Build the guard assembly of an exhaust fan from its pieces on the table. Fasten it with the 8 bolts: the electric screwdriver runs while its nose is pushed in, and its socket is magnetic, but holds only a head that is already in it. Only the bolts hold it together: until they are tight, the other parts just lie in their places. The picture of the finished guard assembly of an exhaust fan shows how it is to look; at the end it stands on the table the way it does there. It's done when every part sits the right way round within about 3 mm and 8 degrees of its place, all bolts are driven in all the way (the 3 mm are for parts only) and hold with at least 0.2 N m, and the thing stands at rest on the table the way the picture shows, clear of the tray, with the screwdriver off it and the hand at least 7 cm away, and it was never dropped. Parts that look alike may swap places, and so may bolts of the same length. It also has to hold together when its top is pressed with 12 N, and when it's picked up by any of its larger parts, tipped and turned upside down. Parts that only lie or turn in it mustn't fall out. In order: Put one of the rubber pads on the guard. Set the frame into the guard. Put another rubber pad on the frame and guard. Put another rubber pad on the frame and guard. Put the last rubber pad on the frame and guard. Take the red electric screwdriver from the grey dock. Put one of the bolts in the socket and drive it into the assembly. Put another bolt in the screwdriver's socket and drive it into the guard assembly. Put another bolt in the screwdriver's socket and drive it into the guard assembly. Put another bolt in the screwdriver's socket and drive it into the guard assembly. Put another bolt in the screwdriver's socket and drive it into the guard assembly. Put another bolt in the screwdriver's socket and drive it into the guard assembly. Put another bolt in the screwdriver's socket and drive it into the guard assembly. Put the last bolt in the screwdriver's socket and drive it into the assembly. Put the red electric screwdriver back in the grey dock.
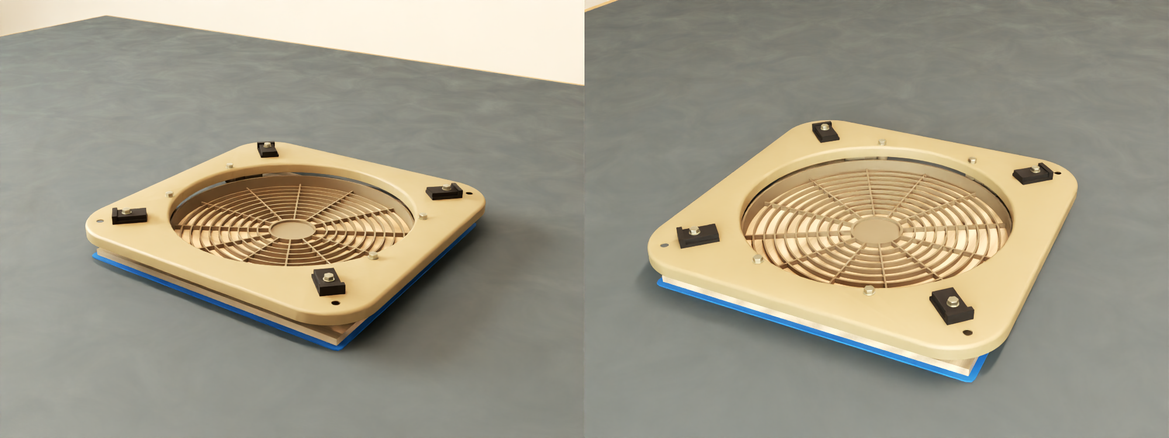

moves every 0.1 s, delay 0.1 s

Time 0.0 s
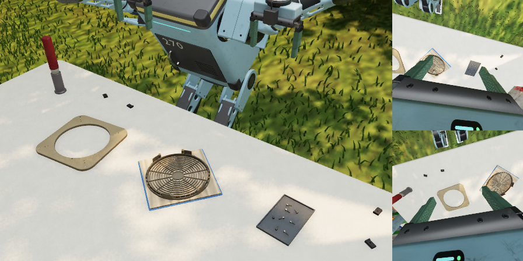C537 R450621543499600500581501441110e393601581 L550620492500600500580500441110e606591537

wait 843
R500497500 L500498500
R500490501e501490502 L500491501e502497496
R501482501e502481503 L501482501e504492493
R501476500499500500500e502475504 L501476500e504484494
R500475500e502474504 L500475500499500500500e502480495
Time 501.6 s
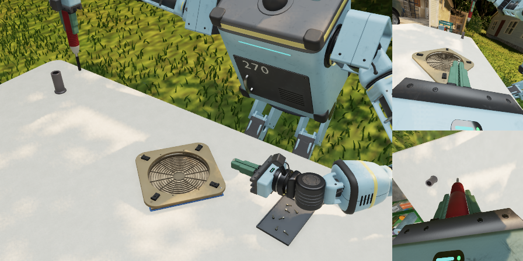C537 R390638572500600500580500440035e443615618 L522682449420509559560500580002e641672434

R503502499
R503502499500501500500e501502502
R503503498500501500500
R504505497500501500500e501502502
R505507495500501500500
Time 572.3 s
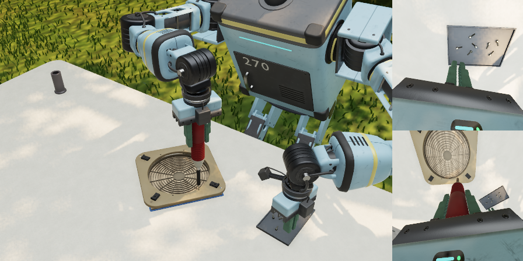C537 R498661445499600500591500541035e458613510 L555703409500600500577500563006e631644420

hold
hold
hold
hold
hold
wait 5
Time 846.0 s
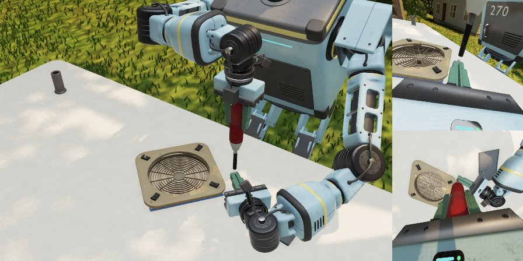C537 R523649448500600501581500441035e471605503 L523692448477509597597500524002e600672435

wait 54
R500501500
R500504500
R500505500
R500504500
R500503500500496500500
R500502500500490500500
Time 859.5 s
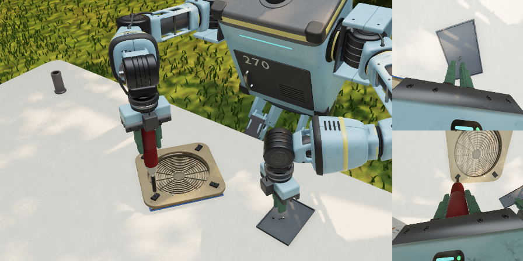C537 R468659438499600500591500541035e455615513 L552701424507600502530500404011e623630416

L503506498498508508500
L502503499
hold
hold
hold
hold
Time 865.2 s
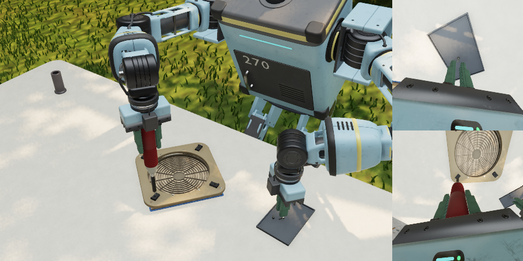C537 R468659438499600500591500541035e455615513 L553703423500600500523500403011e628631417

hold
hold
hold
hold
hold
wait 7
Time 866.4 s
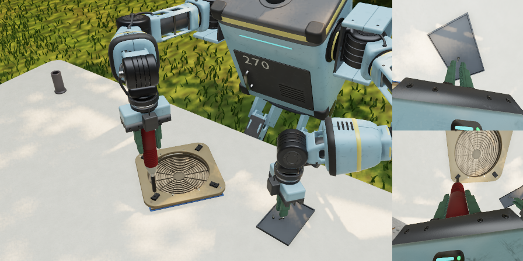C537 R468659438499600500591500541035e455615513 L553703423500600500523500403011e628631417

hold
hold
hold
hold
hold
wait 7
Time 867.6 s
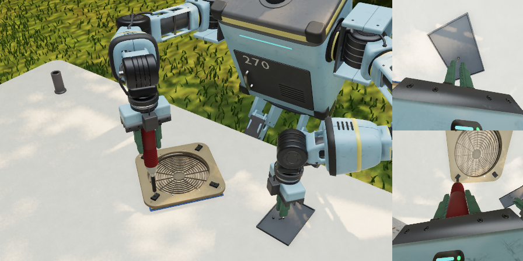C537 R468659438499600500591500541035e455615513 L553703423500600500523500403011e628631417

hold
hold
hold
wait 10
R500500501 L500501500
R499502501 L500504500
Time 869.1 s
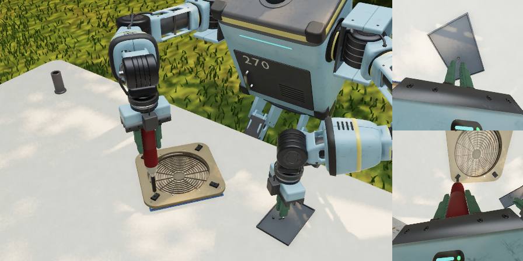C537 R468659438499600500591500541035e455615513 L553703423500600500523500403011e628631417

R499504501 L501507500
R499503501 L501510500500499500500
R500502500 L501512500
R500502500 L500511500499499500500
R500502500 L499508500
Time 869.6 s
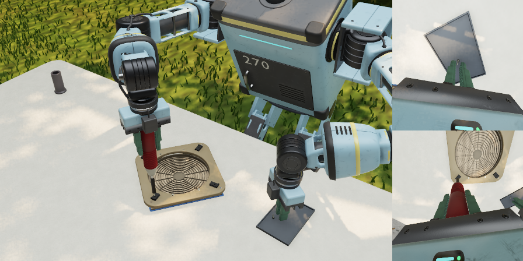C537 R467662438499600500591500541035e454616513 L553708423500600500524500403011e627634417

R500502501 L499505500
R501502501 L500503500
hold
R500502500
L500500500500500500489
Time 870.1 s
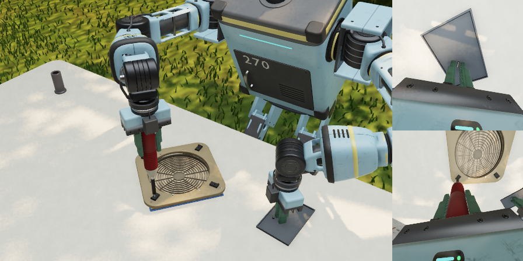C537 R468662438499600500591501541035e454617514 L553710423500600499524499403011e627635417

hold
hold
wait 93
R500501500
R500498500
R500496500
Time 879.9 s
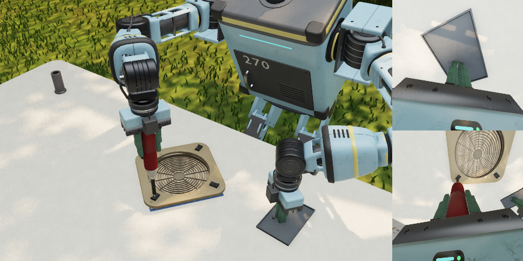C537 R468662438499600500591501541035e454616514 L553710423500600499524499403006e627635417

R500496500
R500497500
R500501500
R500504500
R501503500
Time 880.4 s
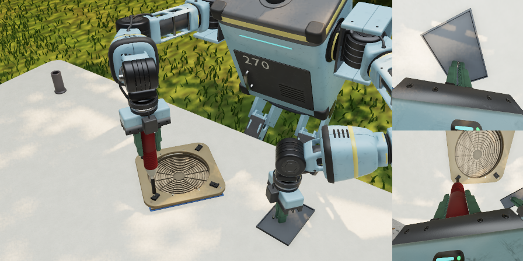C537 R468662438499600500591500541035e454617514 L553710423500600499524499403006e627635417

hold
hold
R500498500
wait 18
R500499500
R500500500e501497500
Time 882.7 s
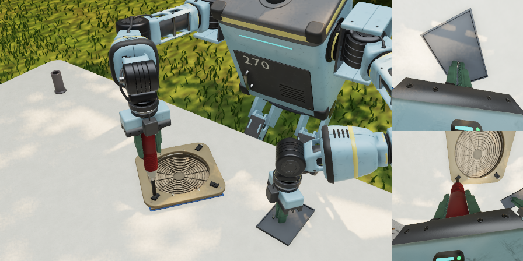C537 R468663438499600500591500541035e454617514 L553710423500600499524499403006e627635417

R500501500
R500501500
R500503501
hold
R500500500
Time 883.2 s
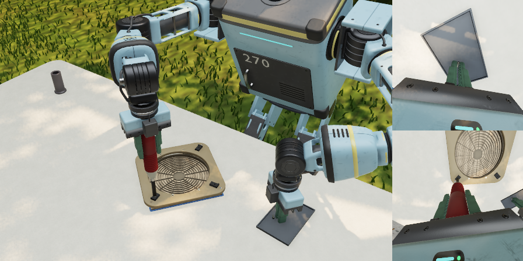C537 R468664438499600500591500541035e454617514 L553710423500600499524499403006e627634418

hold
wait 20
R500502500 L501499500
R500505499 L502496500
R500506499 L503497499
L503500498
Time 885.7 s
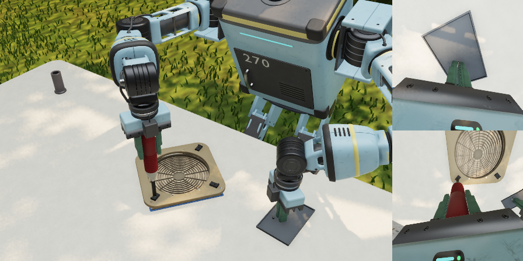C537 R468665438499600500591500541035e454617513 L554709423500600499524499403006e628633418

L502502498
L500503499
R500504500
L500501500500500500514
L500500500500500500504
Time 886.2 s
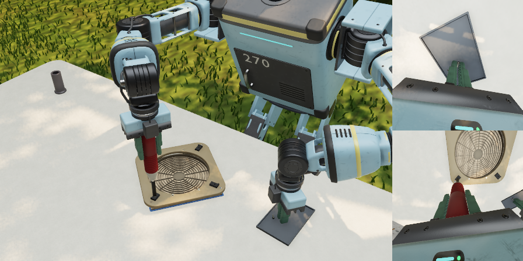C537 R468665438499600500591501541035e454617514 L554710422500600499524499403013e628634418

hold
hold
R500504500
hold
hold
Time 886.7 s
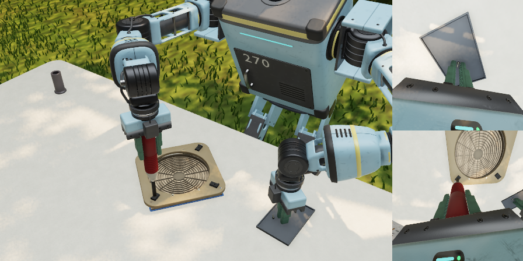C537 R468665438499600500591501541035e454618514 L554710422500600499524499403010e628634418

hold
L499500499
R500504500
L498500499
L498501499
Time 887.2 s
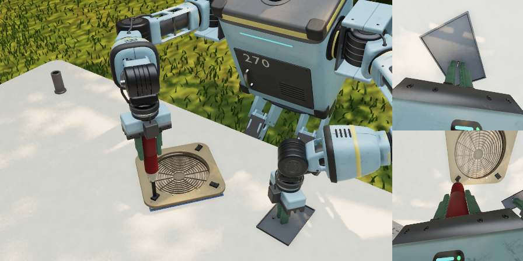C537 R468665438499600500591501541035e454618514 L554710422500600499524499403010e627634418

L498501499
R500504500
hold
hold
L500501500500500500490
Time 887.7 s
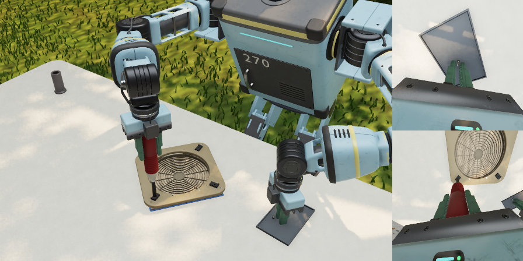C537 R468666438499600500591501541035e454618514 L553710422500600499524499403010e627634418

hold
R500504500
hold
hold
hold
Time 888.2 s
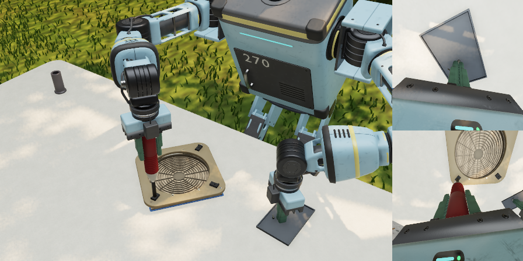C537 R468666438499600500591501541035e454618514 L553710422500600499524500403001e627634418

hold
hold
hold
hold
hold
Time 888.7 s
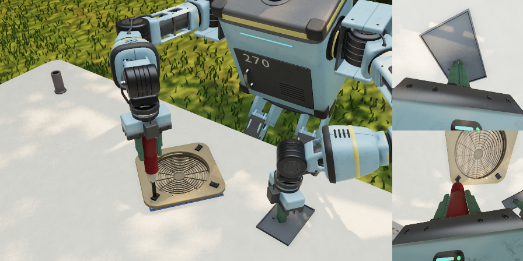C537 R468666438499600500591501541035e454618514 L553710422500600499524499403001e627634418

hold
hold
hold
hold
hold
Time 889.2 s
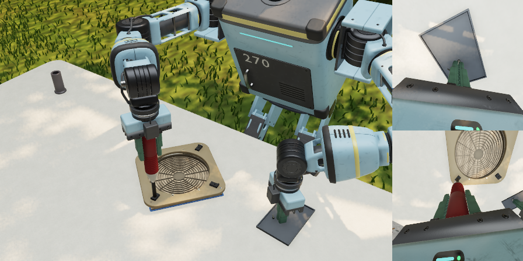C537 R468666438499600500591501541035e454618514 L553710422500600499524499403002e627634418

hold
hold
hold
hold
R500502500
R500499500
R500498500
R500499500
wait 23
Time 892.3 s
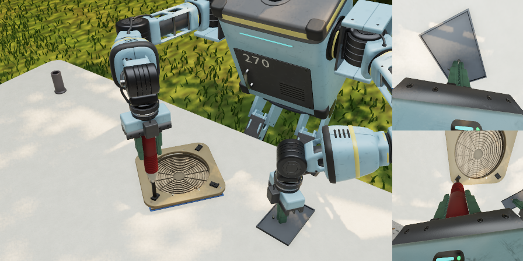C537 R468665438499600500591501541035e454618514 L553710422500600499524499403002e627634418

hold
hold
hold
hold
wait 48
R501498500 L500499500501499500500
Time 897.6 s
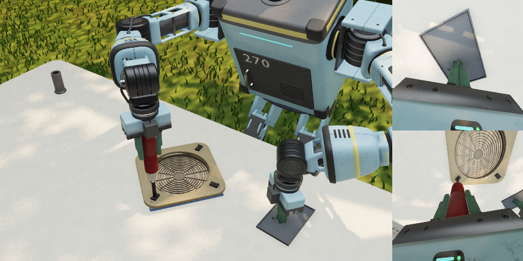C537 R468665438499600500591501541035e454618514 L553710422500600499524499403002e627634418

R501495500 L500494500501497498500
R502488501 L499489501501493496500
R507477502 L498485505502487493500
R515471503 L497485508504481490500
R526471504 L496488510507476488500
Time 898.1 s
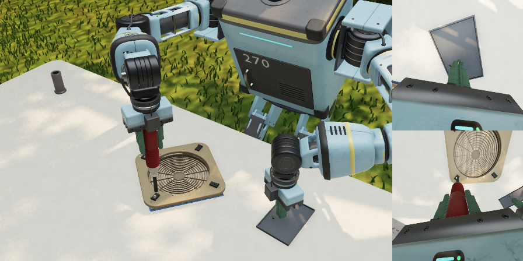C537 R471657439499600500591501541035e455614513 L552704424510599505543500410002e622632417

R535473505 L496491511509473487500
R542479506e510487493 L495493512510472487500
R547484508 L495495513511472488500
R548488510 L494496513512473490500
R548490511 L493497513513473492500
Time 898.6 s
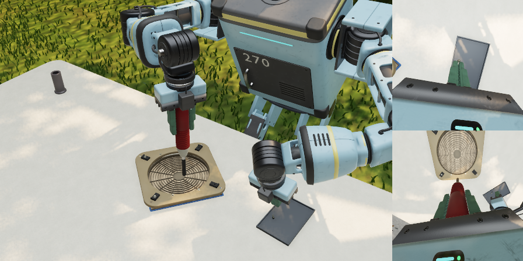C537 R494647443499600500591501541035e460609510 L550701431523592533583500444002e612634417

R549492510e516493489 L491496513514472494500
R549497509 L491496513515472495500
R545502508 L491496512515473496500
R538505507 L489496512516473498500e513509501
R527505505e512501493 L488496511516472500500
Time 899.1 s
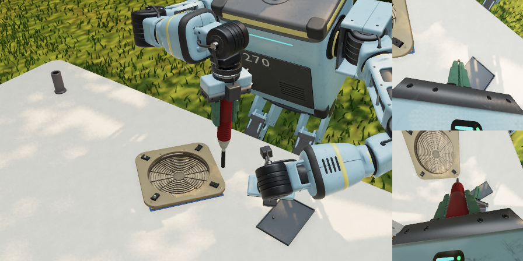C537 R519647447499600500591501541035e469608503 L544698438504576565600500493002e615639418

R516505503 L488495510516472501500e523511504
R507502501e503498498 L486495510515472504500
L487499511515472505500
L485492508514472507500
L486495508514473508500e530510511
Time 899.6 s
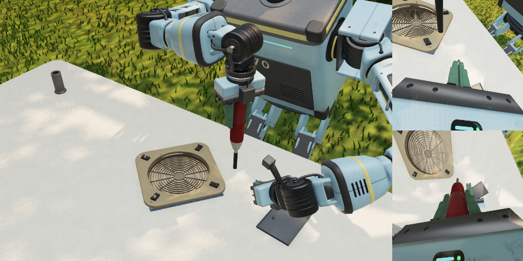C537 R523648448499600500591501541035e471608502 L537696443461553575589500545002e630646421

L485496507513473510500
R500499500 L485496506512472511500
L485496506511472512500
L484495505509472513500
L484496505507474514500
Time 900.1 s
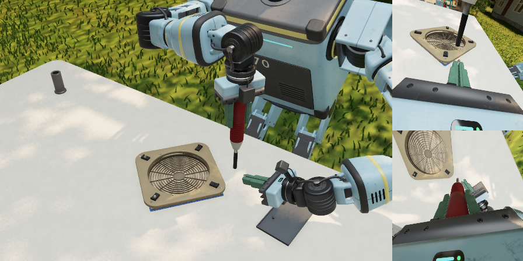C537 R523649448499600500591501541035e471607502 L528693446419525552554500584002e645655429

L485497504506477513500
L488498504504482509500
L492498503502489506500
L495499501500495503500
hold
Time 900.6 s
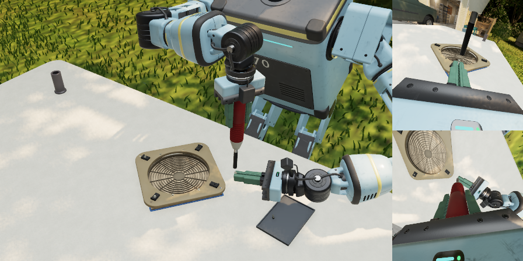C537 R523648448499600500591501541035e471607502 L523693447405509529529500596002e649667439

L500500501
hold
hold
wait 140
R500500500
R500503499
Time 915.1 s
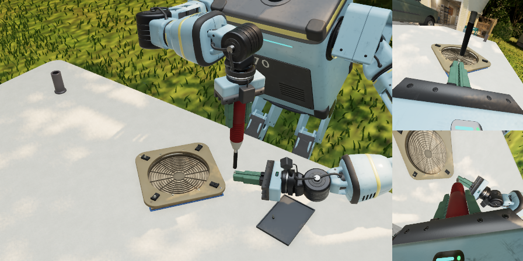C537 R523649448499600500591501541035e471607502 L523693447405510528529500596002e649667439

R500506498
R501506498 L500499500
R501504499500501500500
R501503500500506500500
R500502500500512500500
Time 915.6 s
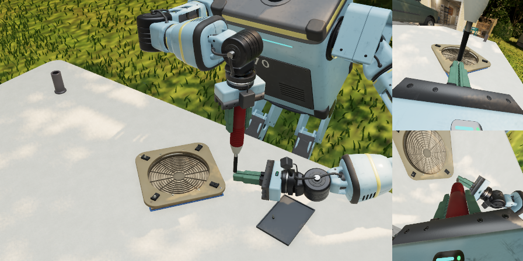C537 R523652447499600500593501538035e471609502 L523692447405510528529500596002e649667439

R500501500500521500500
R500500500500530500500
R500500500500537500500
R501500500500541500500e499497501
R500501500500541500500 L500499500501500501500e500500501
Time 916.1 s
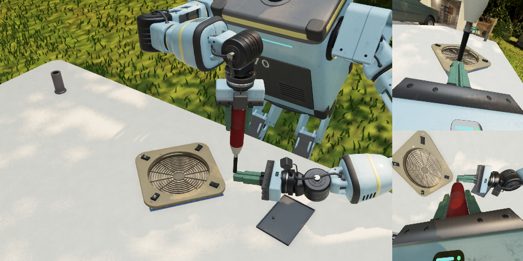C537 R523652447499600501598501480035e471609502 L523693447405510528529500596002e649667438

R500500500500538500500
R500499500500532500500
R501503501500522500500
R501500500500508500500
R500500500500497499500
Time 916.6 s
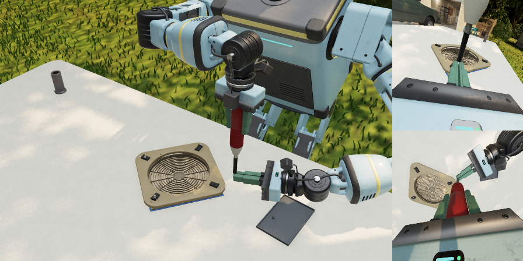C537 R524652447499600501577501436035e471607502 L523693447405509529529500596002e649666439

R500500501500494499500
R500499501500495500500
hold
hold
R500500500
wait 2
